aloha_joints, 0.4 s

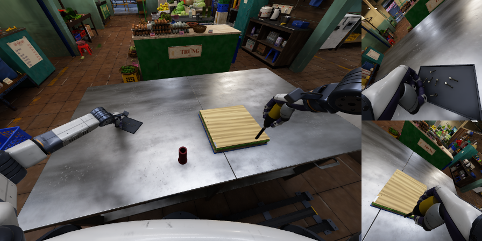R joints 70 88 -53 134 75 -78 48, 430 -333 268, 0 0 -100, 100 0 0, 27, tips 16 24 124, 24 66 125, 6 66 125, -10 43 56, -22 42 51. L joints 52 57 -69 86 39 -53 58, 624 384 -3, 1 0 -100, -96 -28 -1, 0, tips 18 -39 105, 19 -54 106, 7 -44 64, -10 -41 58, -22 -41 52. Torso joints 646. Base. Head 0 48. Camera 129 -1 596, 67 0 -74, 0 -100 0
[0.908, 0.989, -1.205, 1.504, 0.673, -0.921, 1.020, 0.00, 0.018, -0.039, 0.105, 0.019, -0.054, 0.106, 0.007, -0.044, 0.064, -0.010, -0.041, 0.058, -0.022, -0.041, 0.052, 1.226, 1.531, -0.923, 2.344, 1.302, -1.354, 0.832, 0.28, 0.016, 0.024, 0.124, 0.024, 0.066, 0.125, 0.006, 0.066, 0.125, -0.010, 0.043, 0.056, -0.022, 0.042, 0.051, 0.646, 0.000, 0.000, 0.000, 0.001, 0.837]

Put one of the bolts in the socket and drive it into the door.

[0.916, 0.997, -1.200, 1.520, 0.682, -0.939, 1.014, 0.01, 0.018, -0.041, 0.105, 0.019, -0.053, 0.106, 0.007, -0.044, 0.065, -0.010, -0.041, 0.058, -0.021, -0.040, 0.053, 1.229, 1.531, -0.920, 2.345, 1.305, -1.358, 0.831, 0.13, 0.019, 0.052, 0.115, 0.021, 0.050, 0.120, 0.006, 0.054, 0.121, -0.010, 0.044, 0.056, -0.021, 0.041, 0.052, 0.646, 0.000, 0.000, 0.000, 0.000, 0.837]
